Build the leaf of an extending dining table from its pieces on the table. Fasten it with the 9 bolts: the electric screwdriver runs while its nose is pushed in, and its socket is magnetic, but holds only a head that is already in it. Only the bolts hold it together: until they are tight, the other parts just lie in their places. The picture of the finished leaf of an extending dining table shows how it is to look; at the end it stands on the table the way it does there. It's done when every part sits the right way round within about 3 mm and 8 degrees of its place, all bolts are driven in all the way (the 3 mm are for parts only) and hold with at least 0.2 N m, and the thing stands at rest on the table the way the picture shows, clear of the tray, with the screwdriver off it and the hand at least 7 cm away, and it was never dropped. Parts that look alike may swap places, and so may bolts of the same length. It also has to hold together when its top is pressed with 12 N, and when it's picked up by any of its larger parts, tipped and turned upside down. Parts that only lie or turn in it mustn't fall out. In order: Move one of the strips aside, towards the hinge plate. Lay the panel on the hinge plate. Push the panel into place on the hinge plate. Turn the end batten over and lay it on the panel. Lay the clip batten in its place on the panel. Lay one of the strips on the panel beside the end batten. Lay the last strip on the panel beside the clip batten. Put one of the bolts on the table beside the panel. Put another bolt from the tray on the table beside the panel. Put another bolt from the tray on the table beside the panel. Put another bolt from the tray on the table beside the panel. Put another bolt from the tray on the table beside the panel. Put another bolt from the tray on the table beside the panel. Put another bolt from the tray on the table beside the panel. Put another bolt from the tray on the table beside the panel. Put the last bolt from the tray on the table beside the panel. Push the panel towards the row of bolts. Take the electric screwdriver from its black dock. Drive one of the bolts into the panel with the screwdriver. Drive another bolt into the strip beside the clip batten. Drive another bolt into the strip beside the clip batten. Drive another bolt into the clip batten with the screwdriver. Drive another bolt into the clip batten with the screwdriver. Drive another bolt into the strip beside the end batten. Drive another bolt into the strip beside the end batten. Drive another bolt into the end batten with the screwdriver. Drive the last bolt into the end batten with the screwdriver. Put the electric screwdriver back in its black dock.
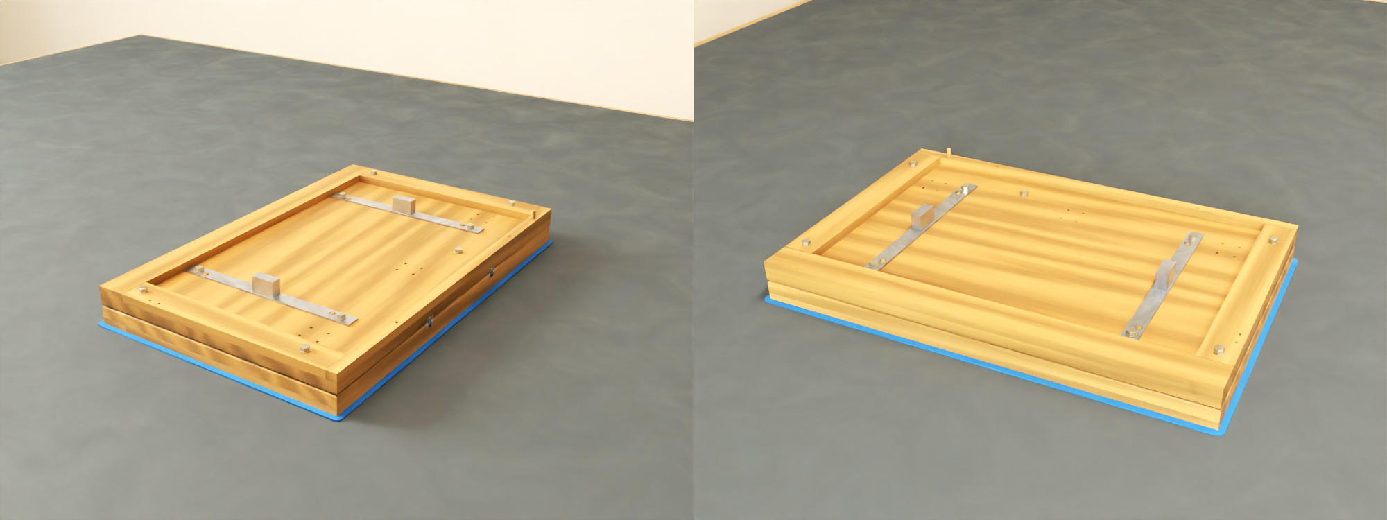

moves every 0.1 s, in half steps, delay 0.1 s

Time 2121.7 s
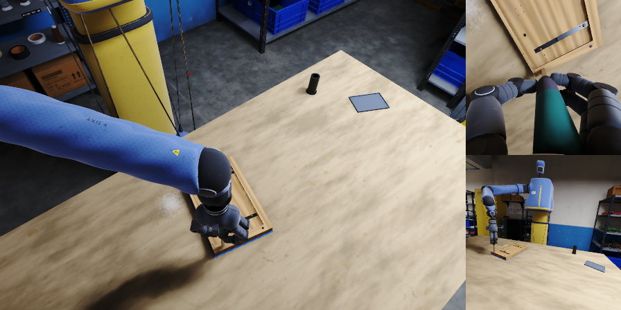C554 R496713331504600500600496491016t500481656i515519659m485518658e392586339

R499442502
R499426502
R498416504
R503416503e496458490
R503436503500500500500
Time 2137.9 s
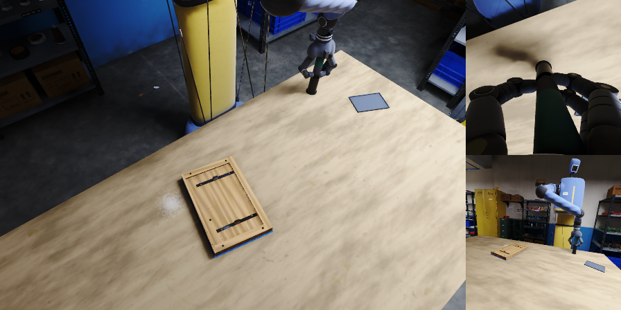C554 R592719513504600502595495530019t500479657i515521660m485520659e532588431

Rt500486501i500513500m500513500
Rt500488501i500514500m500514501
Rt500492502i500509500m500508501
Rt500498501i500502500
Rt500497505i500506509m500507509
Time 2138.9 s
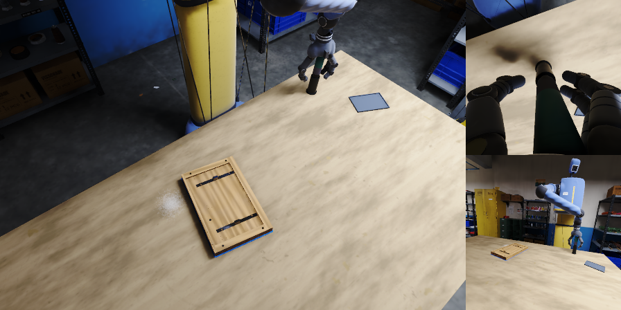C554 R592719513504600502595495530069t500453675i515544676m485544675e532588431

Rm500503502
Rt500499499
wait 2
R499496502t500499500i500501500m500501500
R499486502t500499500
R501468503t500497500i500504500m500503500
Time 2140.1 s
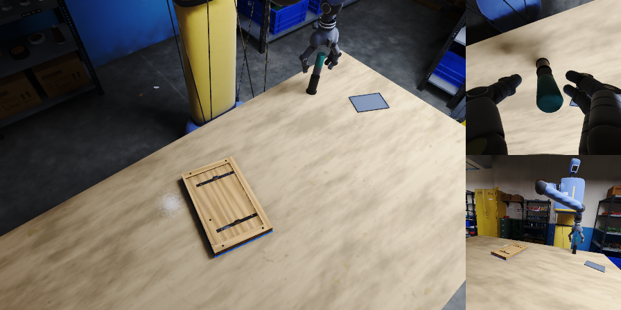C554 R592704513505600502595495530084t500446676i515552678m485553678e533579428

R501408503t500495500i500505500m500505500e509424489
R501414503t500496500i500505500m500505500e519400495
R501426503t500496500i500504500m500504500e517406496
R501446503
R499466502
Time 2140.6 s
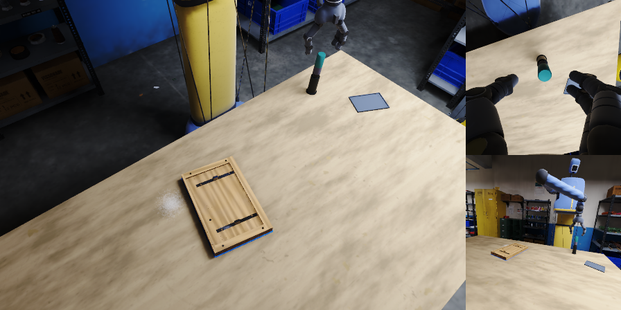C554 R592682513505600501595495530097t500440676i515559678m485559678e536558426

R499484502
R501494503
hold
hold
hold
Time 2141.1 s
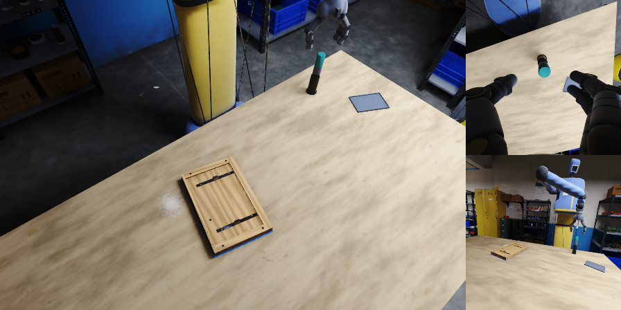C554 R592678513504600502595495530099t500438676i515560678m485560678e536554426

hold
hold
hold
hold
hold
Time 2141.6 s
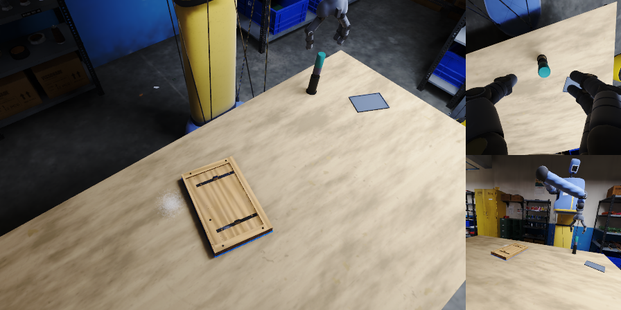C554 R592678513504600502595495530099t500438676i515560678m485560678e536554426

hold
hold
hold
hold
hold
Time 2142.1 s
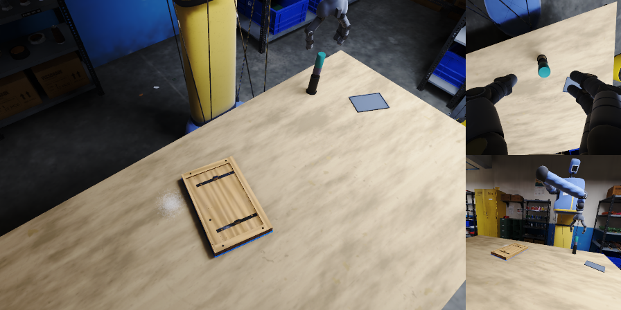C554 R592678513504600502595495530099t500438676i515560678m485560678e536554426

done
